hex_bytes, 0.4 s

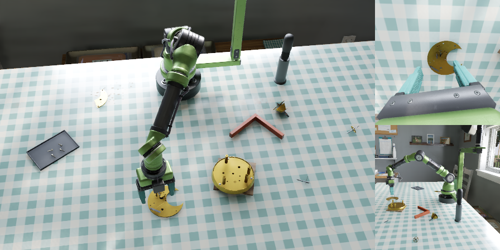R -96 1155 715, 0 100 1, 95 0 31, 76. Camera 1974, 0 76 65, 100 0 0

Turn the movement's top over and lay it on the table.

8038028A3800800800305
